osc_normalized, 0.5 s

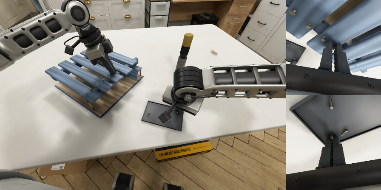R 405 -69 18, 32 -11 -94, 34 94 1, 2. L 480 210 106, 8 -29 -95, 97 26 0, 6. Base. Head 11 49. Camera 116 15 407, 65 13 -75, 19 -98 0

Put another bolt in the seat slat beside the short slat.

[0.006, 0.014, 0.073, 0.015, 0.031, -0.028, 1.00, 0.001, -0.003, 0.022, -0.009, 0.000, 0.001, 1.00, 0.000, 0.000, 0.000, 0.000, 0.000]
